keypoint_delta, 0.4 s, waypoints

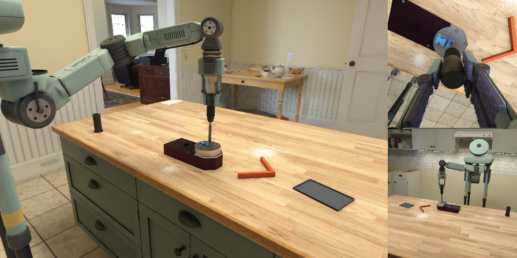R 60 209 949, 0 100 0, 96 0 -28, 29. Base. Camera 1222, 0 32 95, 100 1 0

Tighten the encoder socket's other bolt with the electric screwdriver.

R501505502528501492472500508 B500500500
